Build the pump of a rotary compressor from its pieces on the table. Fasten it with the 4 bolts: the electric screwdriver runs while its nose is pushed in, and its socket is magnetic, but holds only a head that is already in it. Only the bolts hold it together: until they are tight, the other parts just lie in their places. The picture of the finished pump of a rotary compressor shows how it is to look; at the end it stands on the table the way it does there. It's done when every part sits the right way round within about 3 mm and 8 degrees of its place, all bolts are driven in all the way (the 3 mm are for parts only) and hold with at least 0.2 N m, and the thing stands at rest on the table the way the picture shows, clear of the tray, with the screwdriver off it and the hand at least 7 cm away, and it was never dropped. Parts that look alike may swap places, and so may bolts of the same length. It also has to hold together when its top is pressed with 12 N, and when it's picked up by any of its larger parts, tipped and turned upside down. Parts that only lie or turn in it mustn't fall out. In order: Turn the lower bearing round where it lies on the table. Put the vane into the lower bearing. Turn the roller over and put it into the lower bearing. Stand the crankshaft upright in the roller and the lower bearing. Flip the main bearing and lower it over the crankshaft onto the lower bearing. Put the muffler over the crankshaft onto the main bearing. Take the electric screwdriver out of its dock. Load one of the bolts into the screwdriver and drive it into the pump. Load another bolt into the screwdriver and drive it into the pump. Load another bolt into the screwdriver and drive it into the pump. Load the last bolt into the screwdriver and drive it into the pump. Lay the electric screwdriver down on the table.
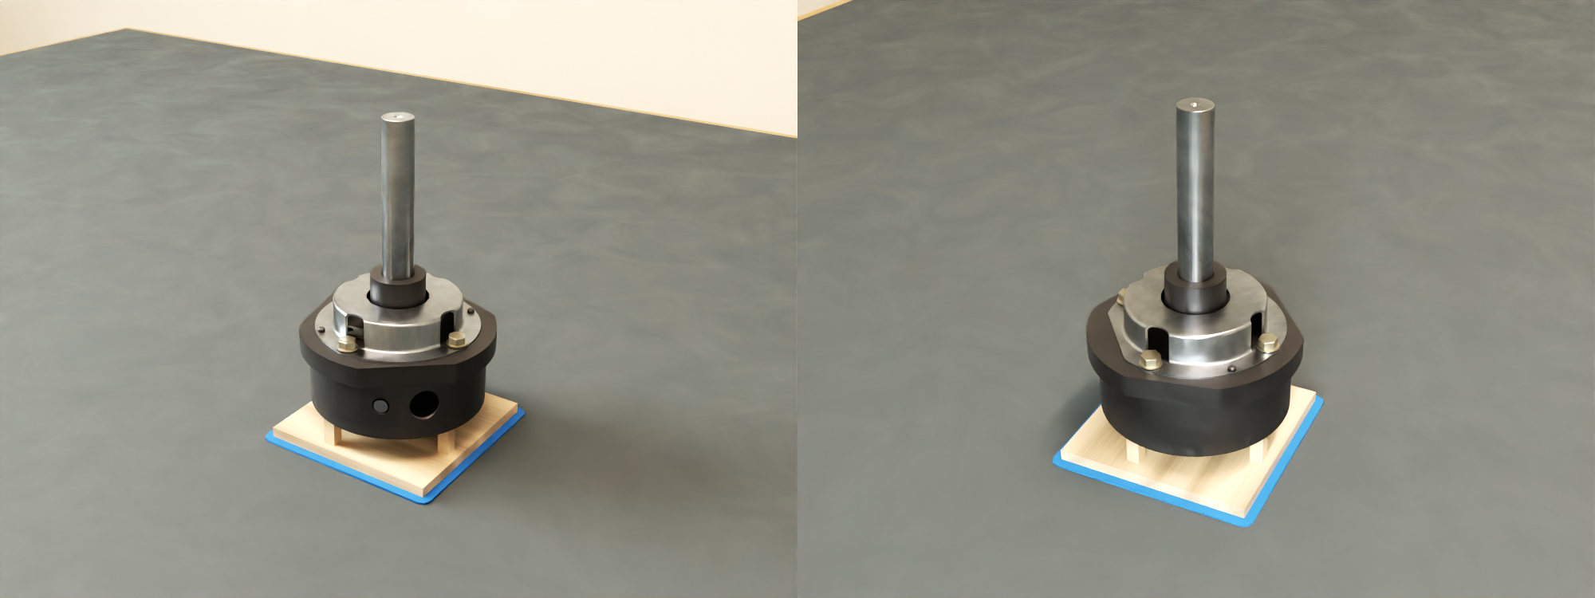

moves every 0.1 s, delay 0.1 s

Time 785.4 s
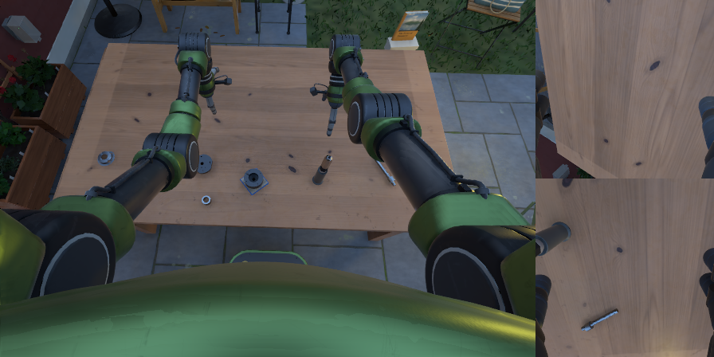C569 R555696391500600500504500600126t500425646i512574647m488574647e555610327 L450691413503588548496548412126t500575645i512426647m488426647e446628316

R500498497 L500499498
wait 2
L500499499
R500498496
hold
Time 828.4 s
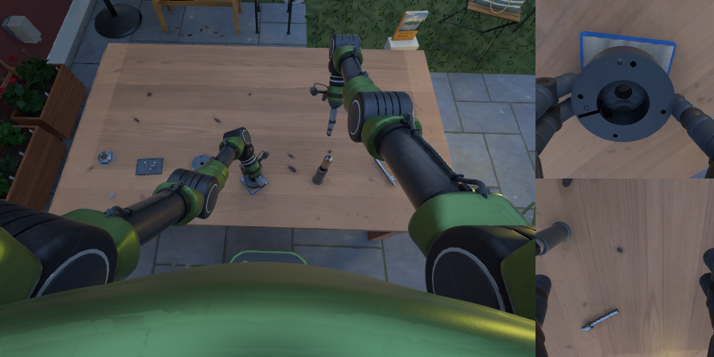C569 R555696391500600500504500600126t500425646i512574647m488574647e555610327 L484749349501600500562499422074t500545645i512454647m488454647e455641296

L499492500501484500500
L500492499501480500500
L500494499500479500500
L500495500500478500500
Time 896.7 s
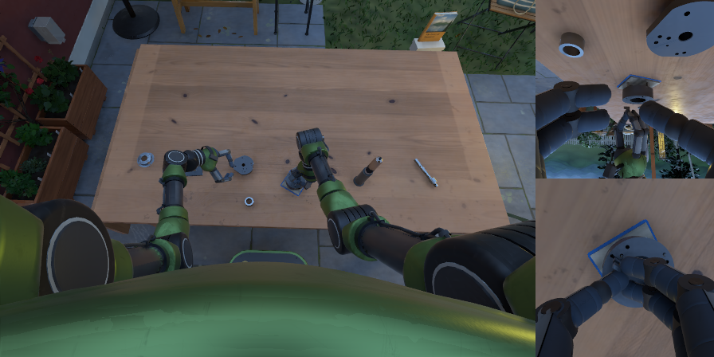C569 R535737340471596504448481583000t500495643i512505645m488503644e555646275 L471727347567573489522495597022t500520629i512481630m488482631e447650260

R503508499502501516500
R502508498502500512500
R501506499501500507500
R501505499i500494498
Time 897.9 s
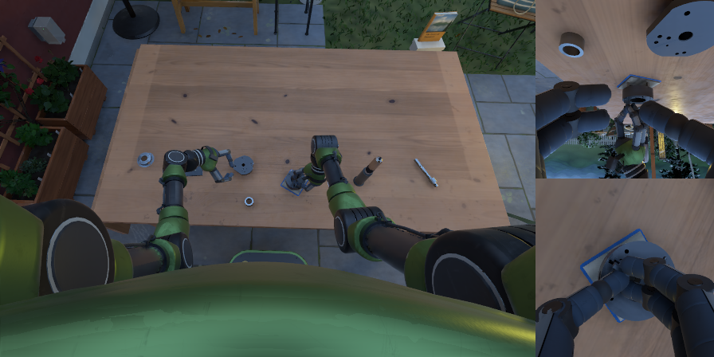C569 R535741340456590506452471583000t500495644i512505646m488503645e557646275 L470727347567573489522495597022t500520629i512481630m488482631e447650260

R500501500
R500502500
hold
R501502499
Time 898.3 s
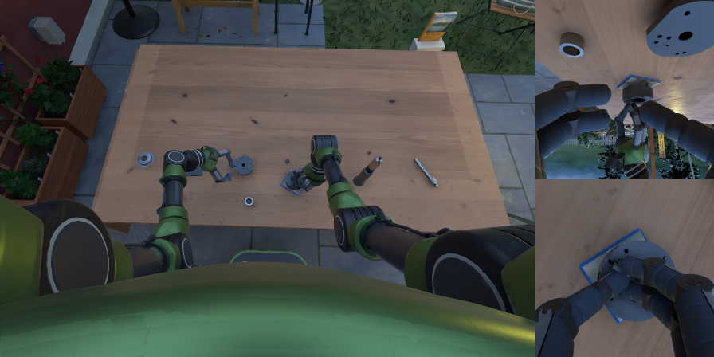C569 R535741340456590506452471583000t500495643i512505646m488503645e557646276 L470727347567573489522495597022t500520629i512481630m488482631e447650260

hold
R501501498
R502501498
hold
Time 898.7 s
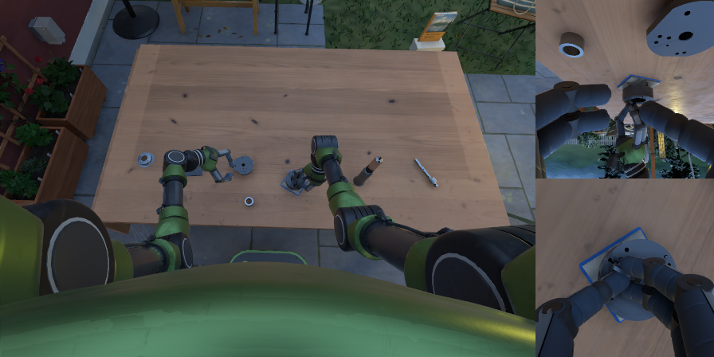C569 R536742340456590506452471583000t500495643i512505646m488503645e557646276 L470728347567573489522495597022t500520629i512481630m488482631e447650260

R502501498
R502500498
R503501498
R503501498
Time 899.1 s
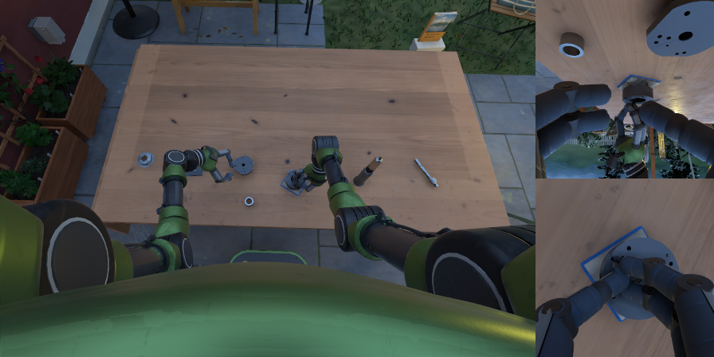C569 R536742340456589506452471583000t500495643i512505646m488503645e558646276 L470727347567573489522495597022t500520629i512481630m488482631e447650260

R503501498500500499500
R500499499499500494500
R498499499498500489500
R496499500498500484500
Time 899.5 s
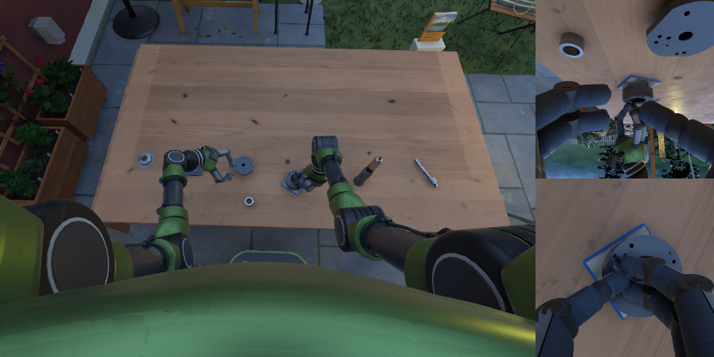C569 R537742340461592505451474583000t500495643i512505646m488503645e557645276 L470727347567573489522495597022t500520629i512481630m488482631e447650260

R495500500498500482500
R495500500498500482500
R495500500498500483500
R496501500498500488500
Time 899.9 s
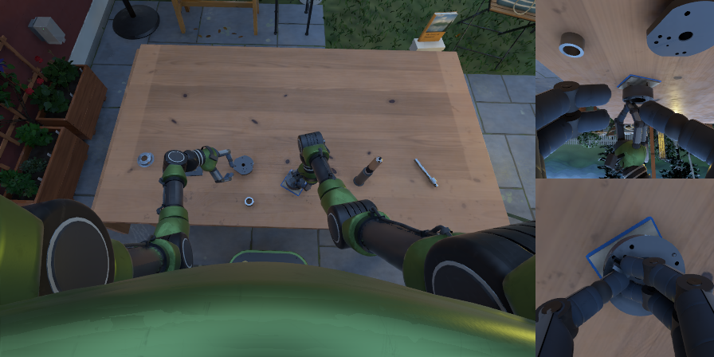C569 R536742340478597503447485584000t500495643i512505646m488503645e554645278 L471727347567573489522495597022t500520629i512481630m488482631e447650260

R497501500t500506498
R498501499
R498501499
Ri500492496
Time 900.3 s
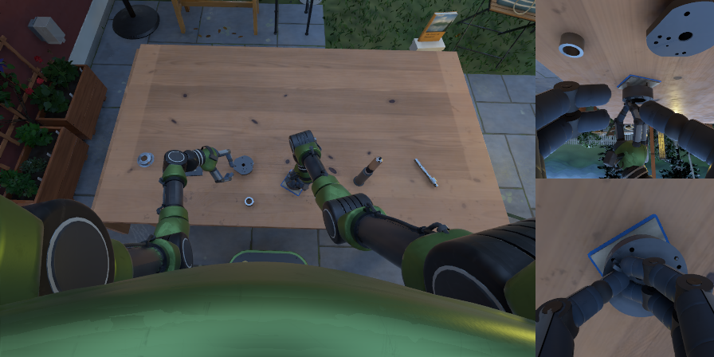C569 R530743335486599502446491584000t500495644i512505646m488503645e547644276 L466728342567573489521495598022t500520629i512481630m488482631e443651254

R498500499
R499501499
hold
R501501499
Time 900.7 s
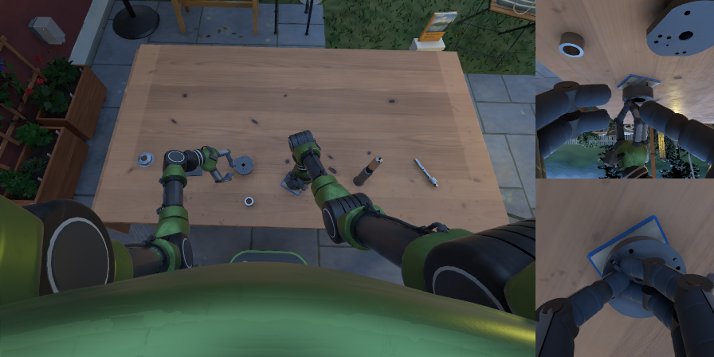C569 R534742340486599502447491584000t500495644i512505646m488503645e551643281 L470727347567573489522495597022t500520629i512481630m488482631e447650260

hold
hold
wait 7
Rt500503499i500495498m500497499
Rt500501500i500499500m500499500
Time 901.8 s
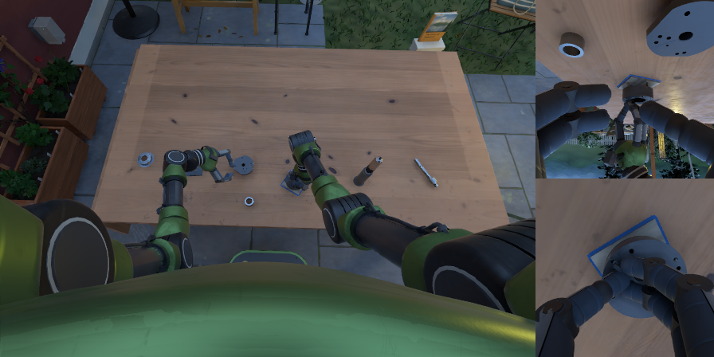C569 R534743340485599502447491584000t500496643i512505646m488503645e551643281 L471727347567573489522495597022t500520629i512481630m488482631e447650260

Rt500499500i500501500m500501500
Rt500497500i500502500m500503500
hold
hold
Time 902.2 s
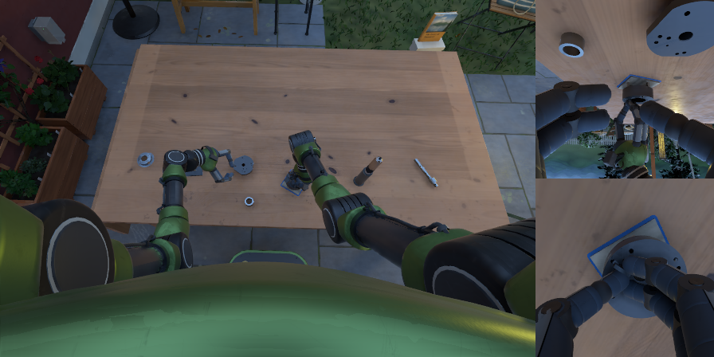C569 R534743340485599502446491584000t500495643i512508646m488505645e551643281 L471727347567573489522495597022t500520629i512481630m488482631e447650260

Rt500495501i500503500m500502500
Ri500503499m500502500
Rt500495502
Rt500495502i500501500
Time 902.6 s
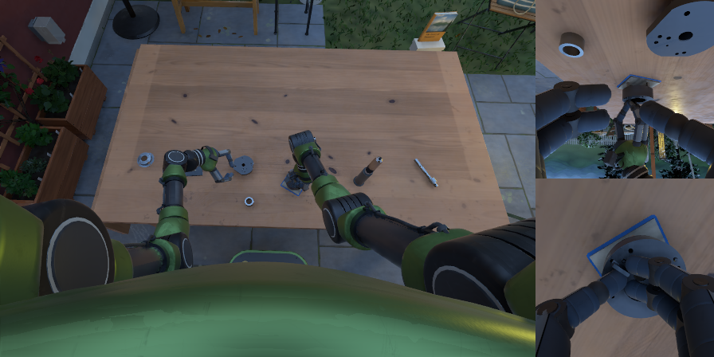C569 R534743340485599502446491584000t500493643i512510646m488507645e551643281 L471727347567573489522495597022t500520629i512481630m488482631e447650260

Rt500492502i500503500m500504500
Rt500489503i500503501m500505501
Rt500488503i500503501m500505501
Rt500488503
